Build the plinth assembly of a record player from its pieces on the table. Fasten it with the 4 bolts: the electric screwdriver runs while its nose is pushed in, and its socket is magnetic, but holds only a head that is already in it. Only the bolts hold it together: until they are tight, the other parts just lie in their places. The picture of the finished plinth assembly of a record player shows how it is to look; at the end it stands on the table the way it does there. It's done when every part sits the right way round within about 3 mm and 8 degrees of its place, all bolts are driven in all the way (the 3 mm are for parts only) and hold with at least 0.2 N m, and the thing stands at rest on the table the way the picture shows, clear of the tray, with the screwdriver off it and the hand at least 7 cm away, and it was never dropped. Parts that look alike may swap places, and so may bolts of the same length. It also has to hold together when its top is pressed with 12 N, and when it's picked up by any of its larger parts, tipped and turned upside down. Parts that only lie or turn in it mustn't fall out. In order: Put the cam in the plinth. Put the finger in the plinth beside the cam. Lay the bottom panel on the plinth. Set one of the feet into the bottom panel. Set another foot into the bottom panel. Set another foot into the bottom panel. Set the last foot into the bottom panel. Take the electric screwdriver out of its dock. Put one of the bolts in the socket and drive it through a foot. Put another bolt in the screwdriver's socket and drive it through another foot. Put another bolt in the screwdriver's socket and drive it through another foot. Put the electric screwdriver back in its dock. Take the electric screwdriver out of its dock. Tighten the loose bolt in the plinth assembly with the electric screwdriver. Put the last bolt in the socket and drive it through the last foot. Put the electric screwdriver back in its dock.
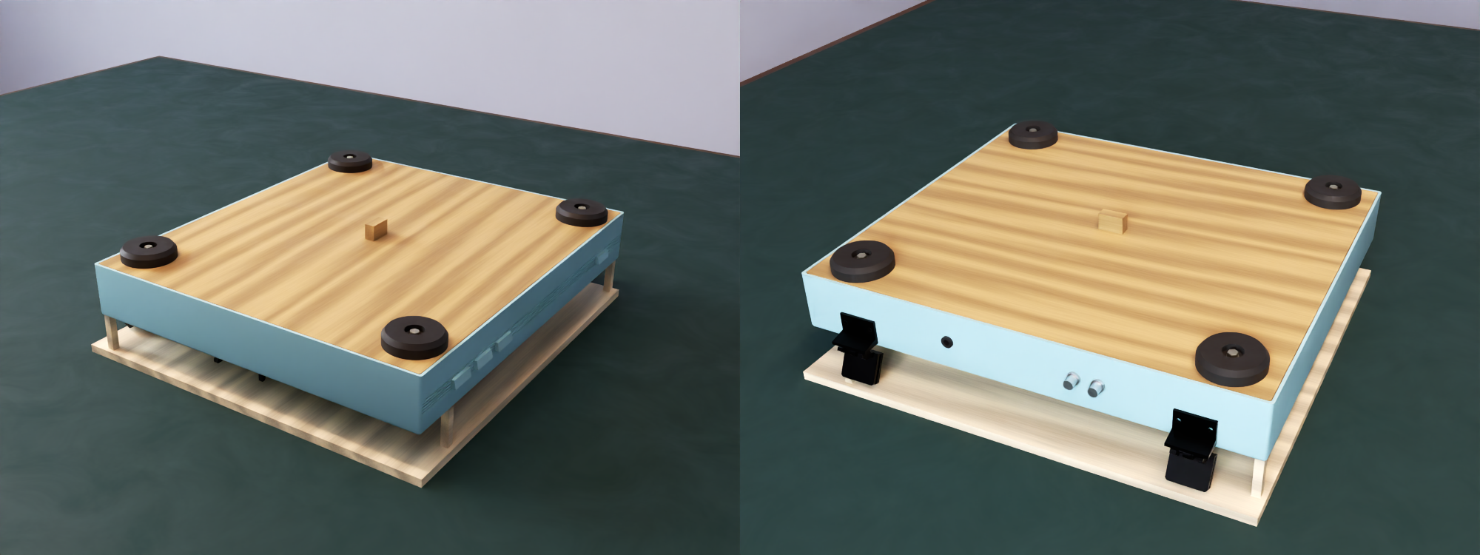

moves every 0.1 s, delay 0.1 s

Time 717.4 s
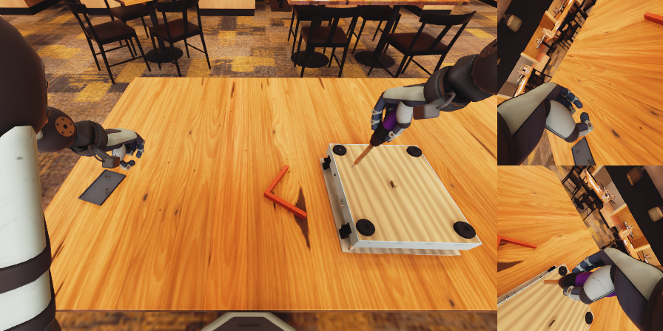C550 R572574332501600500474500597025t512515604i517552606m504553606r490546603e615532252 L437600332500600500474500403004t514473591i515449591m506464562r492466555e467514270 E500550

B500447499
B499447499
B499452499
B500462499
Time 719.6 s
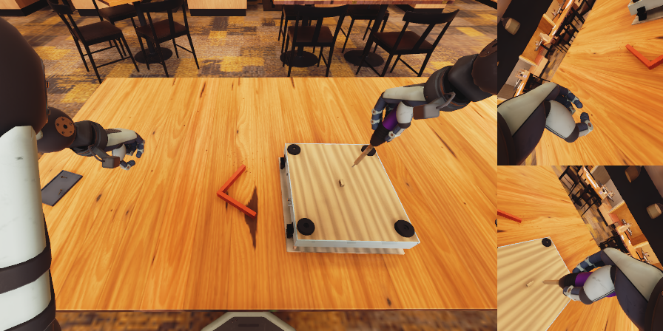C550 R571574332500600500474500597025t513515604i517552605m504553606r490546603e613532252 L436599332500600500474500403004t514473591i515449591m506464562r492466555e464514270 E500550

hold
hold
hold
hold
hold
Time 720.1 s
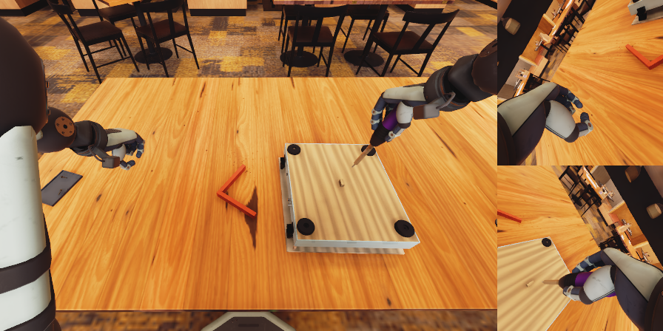C550 R571574332500600500474500597025t513515604i517552606m504553606r490546603e613532252 L436599332500600500474500403004t514473591i515449591m506464562r492466555e464514270 E500550

hold
hold
hold
hold
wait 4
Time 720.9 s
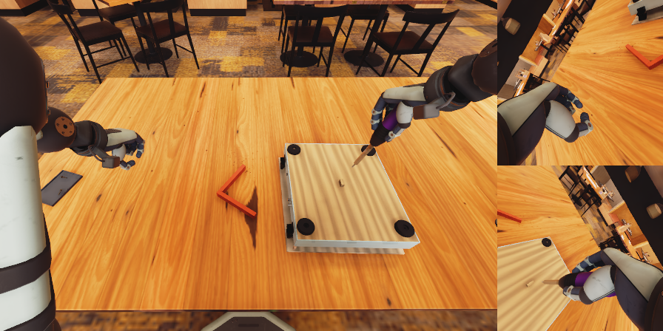C550 R571574332500600500474500597025t513515604i517552606m504553606r490546603e613532252 L436599332500600500474500403004t514473591i515449591m506464562r492466555e464514270 E500550

hold
hold
hold
hold
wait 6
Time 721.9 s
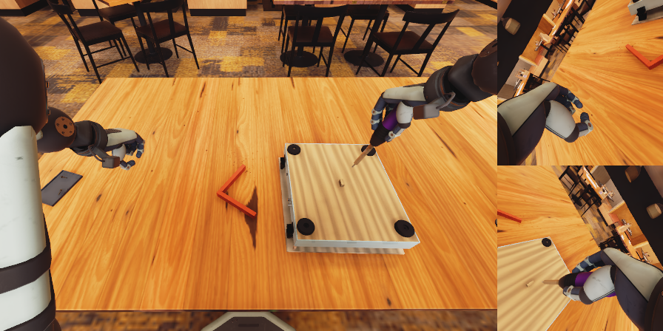C550 R571574332500600500474500597025t513515604i517552606m504553606r490546603e613532252 L436599332500600500474500403004t514473591i515449591m506464562r492466555e464514270 E500550

R501499501
R504501506500500499500
R509503514499500497500
R515506523499500496500
R519508529499500495500t499521495
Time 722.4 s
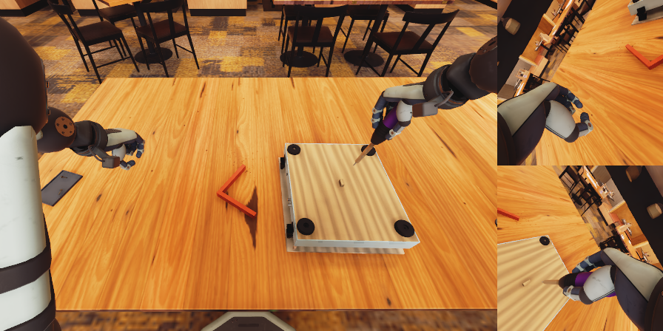C550 R573575336502600500474501597025t513515604i517552606m504553606r490546603e612532254 L436599332500600500474500403004t514473591i515449591m506464562r492466555e464514270 E500550

R522509533499499494500
R524508535499499494500
R525508535499500494500
R522508532499500494500
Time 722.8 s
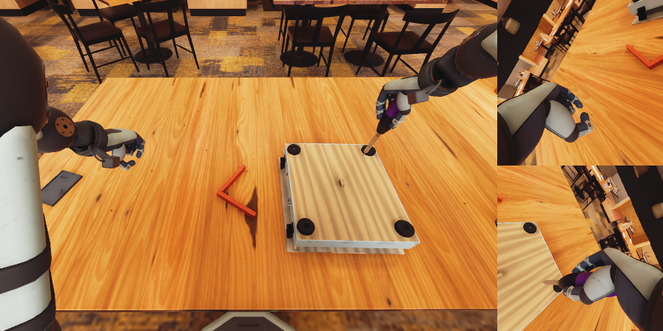C550 R583580349509600497473505596025t512515604i517551606m504553606r490546603e606530263 L436599332500600500474500403004t514473591i515449591m506464562r492466555e464514270 E500550

R517509527499500495500t500522495
R512509518
R506509508500500498500t501522495
R501508500
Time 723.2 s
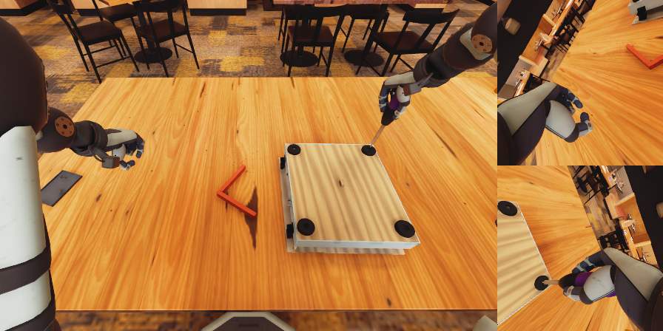C550 R591584361515599495474509596025t512515604i517551606m504553606r490546603e600531272 L436600332500600500474500403004t514473591i515449591m506464562r492466555e465514270 E500550

hold
R499500498
hold
hold
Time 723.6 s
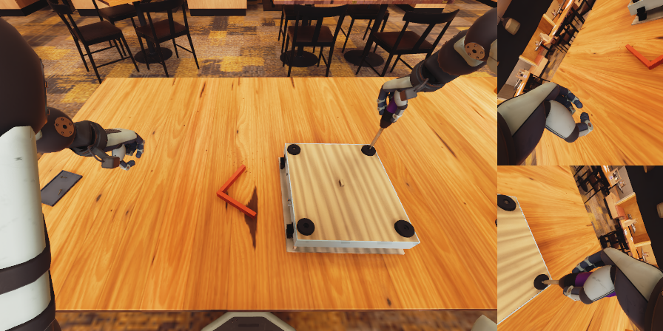C550 R592587362516599496474509596025t512515604i517551606m504553606r490546603e600532273 L436599332500600500474500403004t514473591i515449591m506464562r492466555e464514270 E500550

hold
hold
hold
hold
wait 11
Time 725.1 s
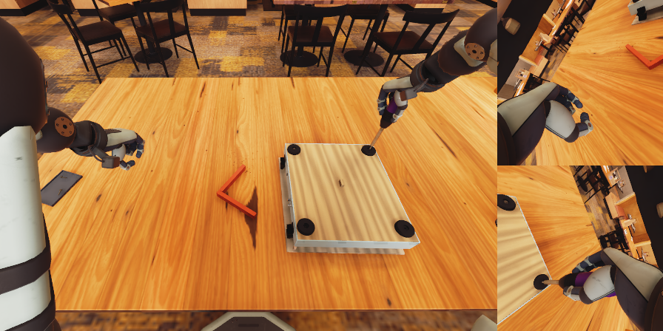C550 R592587362516599496474509596025t512515604i517551606m504553606r490546603e600532273 L436599332500600500474500403004t514473591i515449591m506464562r492466555e464514270 E500550

hold
hold
hold
hold
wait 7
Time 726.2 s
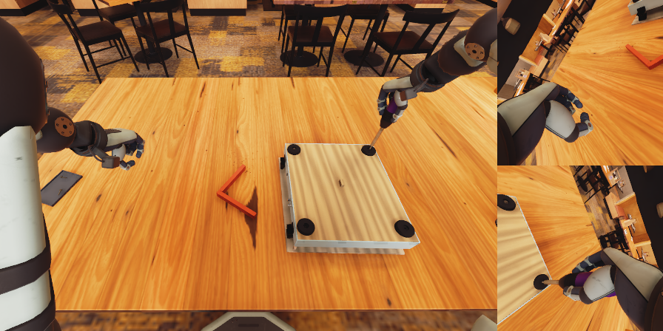C550 R592587362516599496474509596025t512515604i517551606m504553606r490546603e600532273 L436599332500600500474500403004t514473591i515449591m506464562r492466555e464514270 E500550

Rm500490495
Rt501521494
hold
Rm501489495
Rt501521495
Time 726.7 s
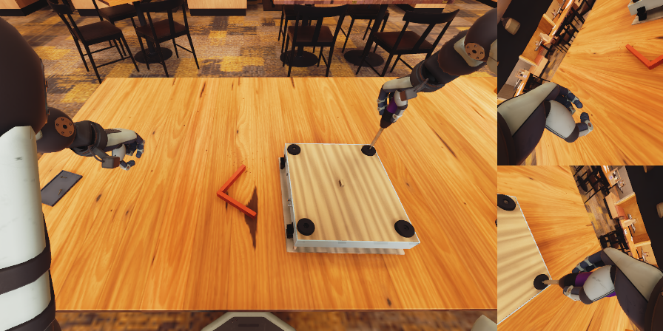C550 R592587362516599496474509596024t513515604i517552606m503553605r490546603e600532273 L436599332500600500474500403004t514473591i515449591m506464562r492466555e464514270 E500550

hold
Rm501490496
hold
hold
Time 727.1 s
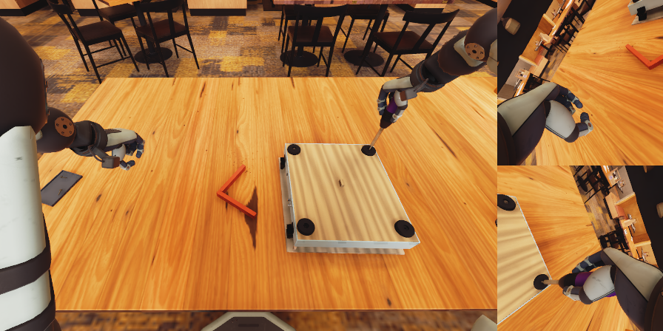C550 R592587362516599496474509596025t513515604i517552606m504553605r490546603e600532273 L436599332500600500474500403004t514473591i515449591m506464562r492466555e464514270 E500550

hold
hold
hold
hold
hold
hold
Rt500521495
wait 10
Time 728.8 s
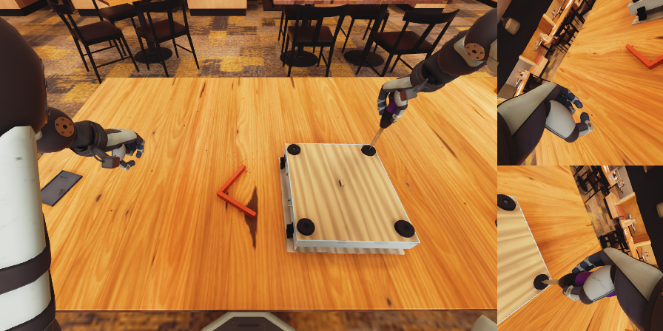C550 R592587362516599496474509596025t513515604i517551606m504553606r490546603e600532273 L436599332500600500474500403004t514473591i515449591m506464562r492466555e464514270 E500550

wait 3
R499498499
R499499499
R499500500
R499500499
R499500499
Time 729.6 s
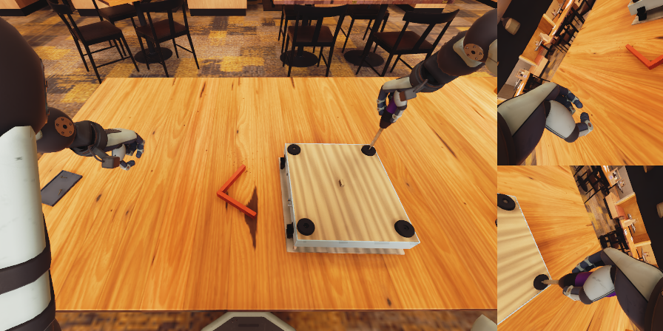C550 R592587362516599496474509596025t513515604i517551606m504553606r490546603e600532273 L436599332500600500474500403004t514473591i515449591m506464562r492466555e464514270 E500550

R499500498
R499501498
R499501498
R500501498
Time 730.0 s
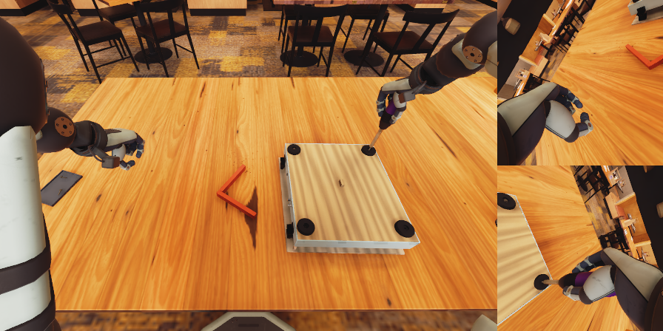C550 R592588362516599496474509596025t513515604i517551606m504553606r490546603e601533273 L436599332500600500474500403004t514473591i515449591m506464562r492466555e464514270 E500550

R500500499
R499501499
R499502499
R500498499
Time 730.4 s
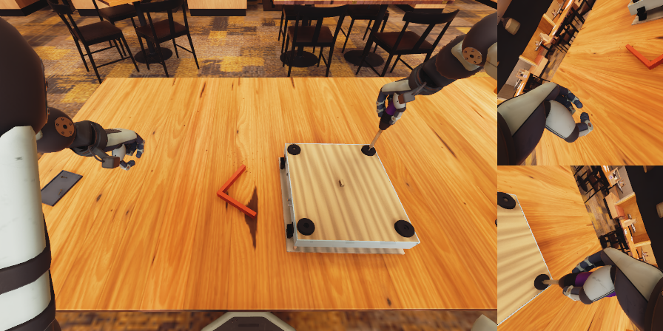C550 R592588362516599496474508596025t513515604i517551606m504553605r490546603e601533273 L436599332500600500474500403004t514473591i515449591m506464562r492466555e465514270 E500550

R500498499
hold
hold
hold
hold
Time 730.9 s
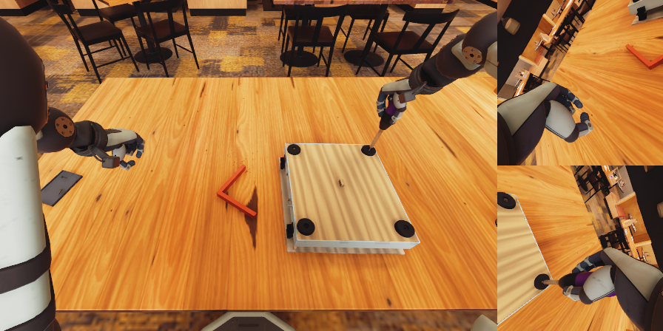C550 R592588362516599495474509596025t513515604i517551606m504553606r490546603e601533273 L436599332500600500474500403004t514473591i515449591m506464562r492466555e464514270 E500550

hold
R499497499
R499496499
R499496499
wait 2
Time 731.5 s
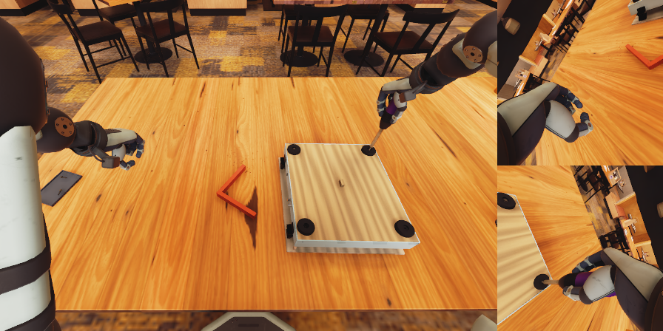C550 R592588362516599495474509596025t513515604i517551606m504553606r490546603e600533273 L436599332500600500474500403004t514473591i515449591m506464562r492466555e464514270 E500550

hold
hold
hold
hold
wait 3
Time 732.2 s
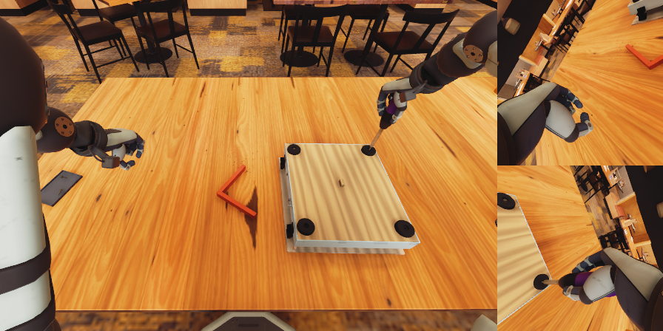C550 R592588362516599496474509596025t513515604i517551606m504553606r490546603e600533273 L436599332500600500474500403004t514473591i515449591m506464562r492466555e464514270 E500550

hold
hold
hold
hold
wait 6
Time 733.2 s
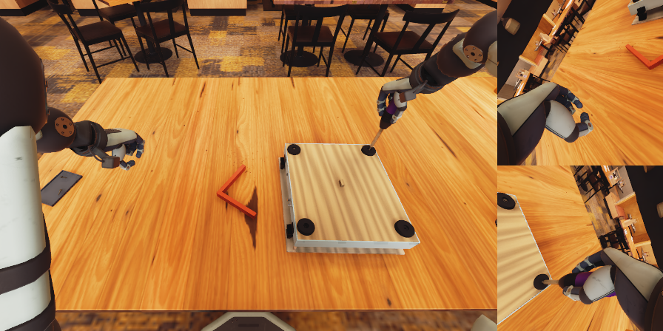C550 R592588362516599496474509596025t513515604i517551606m504553606r490546603e600533273 L436599332500600500474500403004t514473591i515449591m506464562r492466555e464514270 E500550

hold
hold
hold
hold
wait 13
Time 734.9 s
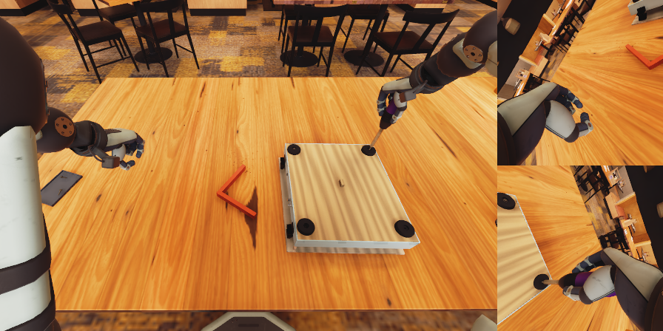C550 R592588362516599496474509596025t513515604i517551606m504553606r490546603e600533273 L436599332500600500474500403004t514473591i515449591m506464562r492466555e464514270 E500550

hold
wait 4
R499499499
R499500499
R499500499
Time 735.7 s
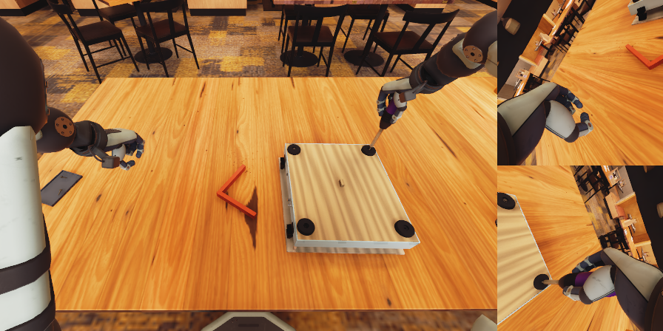C550 R592588362516599496474509596025t513515604i517551606m504553606r490546603e600533273 L436599332500600500474500403004t514473591i515449591m506464562r492466555e464514270 E500550

R499500498
R499500498
R499500498
R499501498
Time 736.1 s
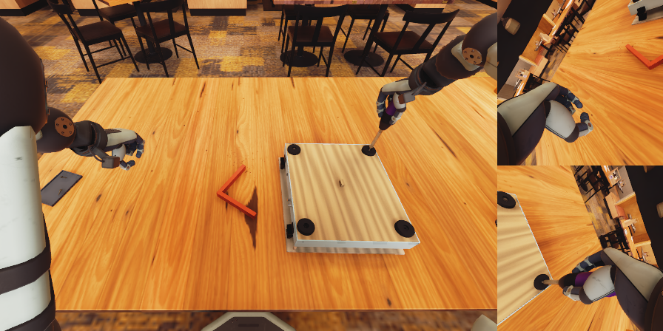C550 R592589362516599496474509596025t513515604i517551606m504553606r490546603e601533273 L436599332500600500474500403004t514473591i515449591m506464562r492466555e464514270 E500550

R498501498
R499501498
R499501498
hold
